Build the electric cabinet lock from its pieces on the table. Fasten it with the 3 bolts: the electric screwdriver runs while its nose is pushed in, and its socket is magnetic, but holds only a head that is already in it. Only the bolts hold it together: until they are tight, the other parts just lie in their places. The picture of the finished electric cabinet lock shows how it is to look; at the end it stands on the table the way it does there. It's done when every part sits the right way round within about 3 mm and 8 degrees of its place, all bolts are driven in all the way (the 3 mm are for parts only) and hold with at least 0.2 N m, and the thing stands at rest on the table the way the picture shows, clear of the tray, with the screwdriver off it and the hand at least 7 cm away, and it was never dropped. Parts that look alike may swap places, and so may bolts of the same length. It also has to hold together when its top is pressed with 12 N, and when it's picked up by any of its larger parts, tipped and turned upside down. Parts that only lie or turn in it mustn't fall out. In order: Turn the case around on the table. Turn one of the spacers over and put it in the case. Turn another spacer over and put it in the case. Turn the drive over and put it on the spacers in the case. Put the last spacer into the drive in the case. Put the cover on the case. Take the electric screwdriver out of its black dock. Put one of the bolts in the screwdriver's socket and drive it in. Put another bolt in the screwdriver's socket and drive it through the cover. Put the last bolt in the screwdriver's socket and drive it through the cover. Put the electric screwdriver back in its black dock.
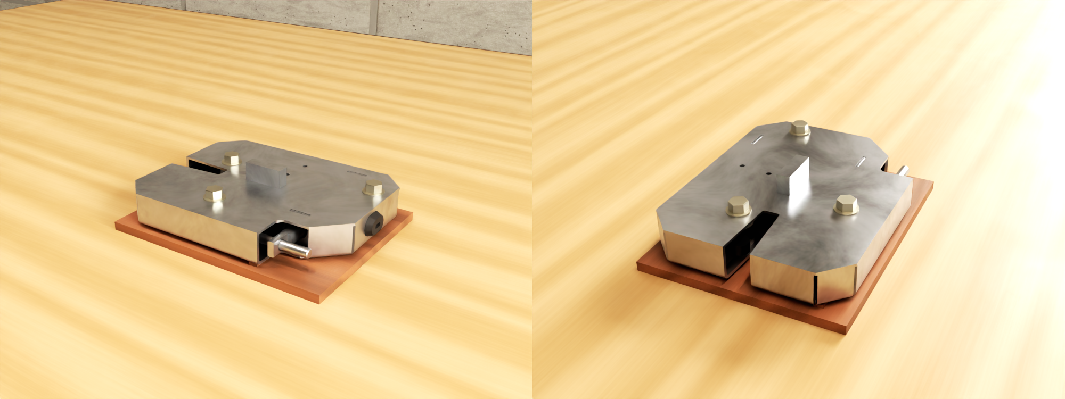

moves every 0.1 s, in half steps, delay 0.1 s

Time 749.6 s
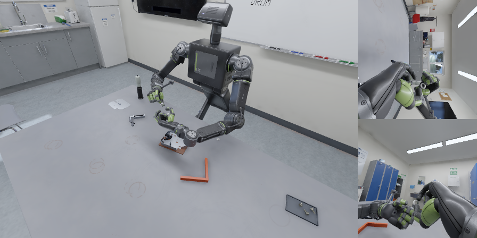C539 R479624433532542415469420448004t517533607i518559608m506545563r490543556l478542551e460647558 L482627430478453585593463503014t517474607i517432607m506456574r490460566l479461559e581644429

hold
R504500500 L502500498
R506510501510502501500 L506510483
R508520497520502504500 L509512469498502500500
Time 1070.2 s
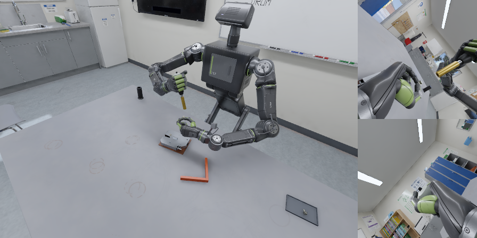C539 R516582434592461497482464408000t536564603i520535573m505533573r491530568l480529564e462617530 L508640427467489594594500534000t518462605i519448607m507455562r490457556l478458551e619643412

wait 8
Rl498510485
Lt501492497
hold
hold
Li503511491
hold
Rl499510484
hold
Rm499508481
hold
hold
hold
hold
Rm500508481
hold
hold
hold
Rl498509484
hold
hold
R502498502500502502500
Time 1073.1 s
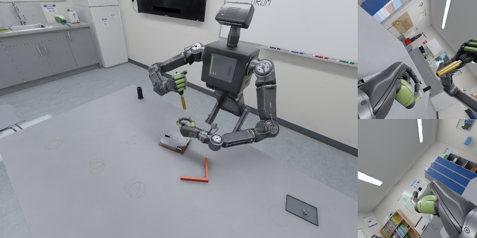C539 R516582434592461497482464408000t536564603i520535573m505533573r491530568l479529564e462617530 L508640427467489594594500534000t518462605i519448607m507455562r490457556l478458551e619643412

R504502496504506502500
R507506489508514505500l499510484
R512508479511520509500
R517512472515526512500
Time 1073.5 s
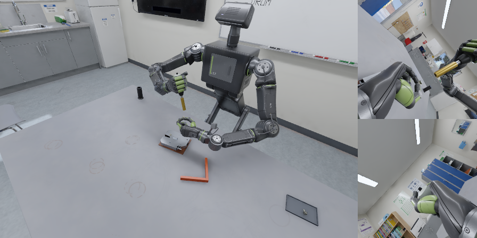C539 R517583432593464489476468408000t536564603i520535573m505533573r491530568l480529564e462618531 L508640427467489594594500534000t518462605i519448607m507455562r490457556l478458551e619643412

R519514468517528512500
R517516468519530512500
R517516470519530512500
R519518470519528512500
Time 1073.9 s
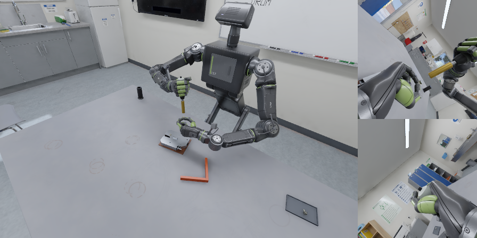C539 R520588424590475465459477412000t536564603i520535573m505533573r491530568l480530564e464621531 L508640427467489594594500534000t518462605i519448607m507455562r490457556l478458551e619643412

R517516472517526510500
R513514475515524510500
R510514483509516507500
R505514490504508504500
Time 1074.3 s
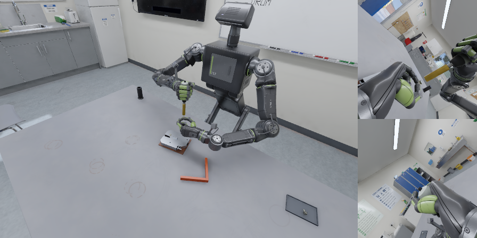C539 R523592417584486447445483418000t536564603i519535573m505533573r491530568l480530564e469628528 L508640427467489594594500534000t518462605i519448607m507455562r490457556l478458551e619643412

R502510496502504502500 L502496502
hold
hold
hold
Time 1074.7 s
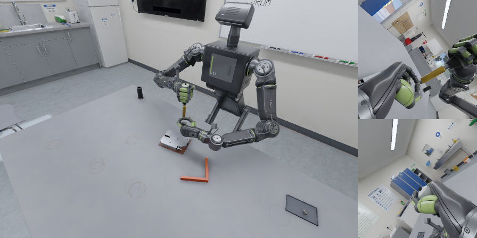C539 R523594416582487445443484419000t536564603i519535573m505533573r491530568l480530564e471632527 L508640427467489594594500534000t518462605i519448607m507455562r490457556l478458551e620643412

hold
hold
hold
Rt497510493l498509483
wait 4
Lt501492498
hold
Rl499510484
hold
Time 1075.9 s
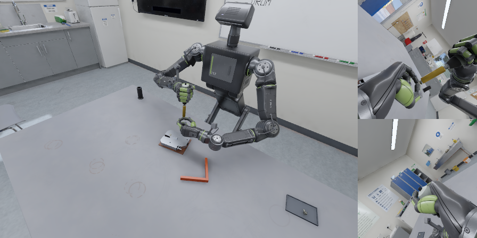C539 R523594416582487445443484419000t536564602i519535573m505533573r491529568l479529564e471632527 L509640427467489594594500534000t517462606i519448607m507455562r490457556l478458551e620643412

Rt498510495
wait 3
Rr499513482
hold
hold
Rt497511493
Rr500513482
hold
hold
Rt498511492
R508500501504500504500
R514502497505500509500
R514502497505500511500
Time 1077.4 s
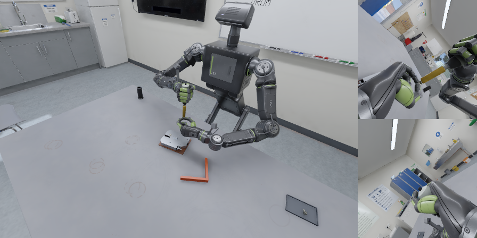C539 R524595416583488445444484419000t536564603i519535573m505533573r491529568l480529564e471631527 L508640427467489594594500534000t517462606i519448607m507455562r490457556l478458551e620643412

R514502497505500511500
R510502499
R506502503r501513482
R502504502
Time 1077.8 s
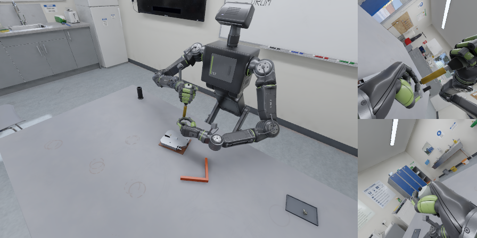C539 R526596415583495445445483419000t536564602i519535573m505533573r491529568l480529564e469629525 L509640427467489594594500534000t517462606i519448607m507455562r490457556l478458551e620643412

R500502502
R500502502
hold
Rt497510494
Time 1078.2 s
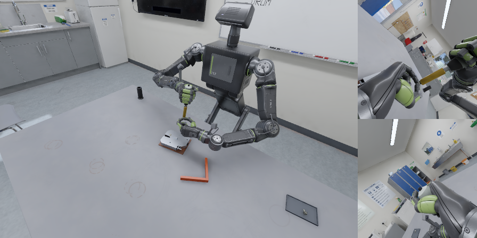C539 R526597415583495445445483419000t536564602i519535573m505533572r491529568l480529564e470630526 L509640427467489594594500534000t517462606i519448607m507455562r490457556l478458551e620643412

hold
Lt502492497
R502498502
Rr500513482
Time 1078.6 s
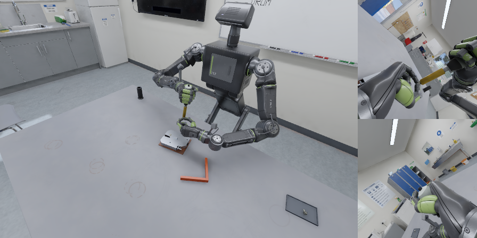C539 R526597415583495445445483418000t536564603i519535573m505533572r491529568l480529564e469629526 L509640427467489594594500534000t517462606i519448607m507455562r490457556l478458551e620643412

hold
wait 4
R502498502500500500500
hold
hold
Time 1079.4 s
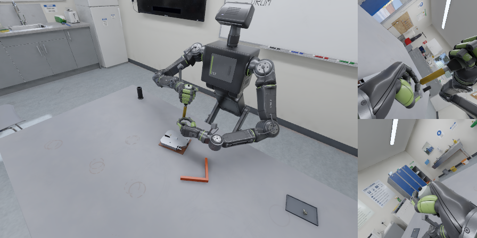C539 R526597415583496445445483418000t536564603i519535573m505533572r491530568l480529564e469629526 L509640427467489594594500534000t517462606i519448607m507455562r490457556l478458551e620643412

hold
hold
hold
Rt498510494
hold
Rm500509482
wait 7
R502494502496498498500
R502488502494498495500
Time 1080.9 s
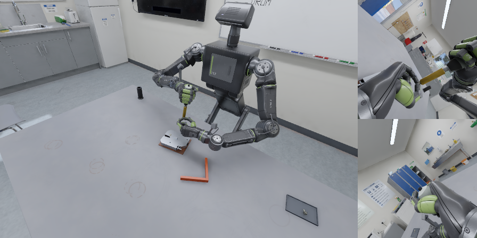C539 R526597415583496445445483418000t536564603i519535573m506533573r491530568l480529564e469629526 L509640427467489594594500534000t518462606i519448607m507455562r490457556l478458551e620643412

R499488506495498493500
R495490510494496495500
R493492513492496495500
R492492517492498495500
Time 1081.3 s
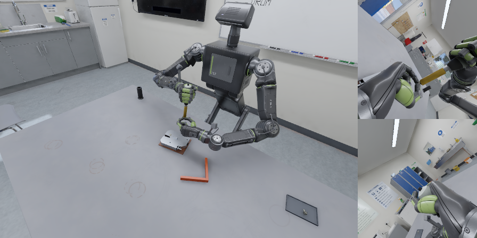C539 R526595416584490447446482418000t536564603i519535573m506533573r491529568l480529564e470630526 L509640427467489594594500534000t518462606i519448607m507455562r490457556l478458551e620643412

R492494517494498495500
R492492515494496495500
R493494513494496495500
R495496512494496495500
